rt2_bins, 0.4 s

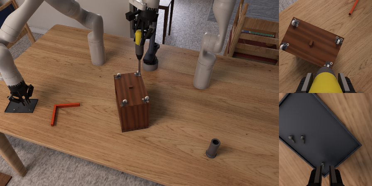R 550 -503 63, -2 2 -100, -89 45 2, 11. L 304 28 395, 24 -19 -95, -59 -80 1, 37. Camera 1150 309 967, -67 -22 -71, -32 95 1

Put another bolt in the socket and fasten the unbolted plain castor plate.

0 129 125 124 126 126 116 222 128 128 128 128 128 128 179
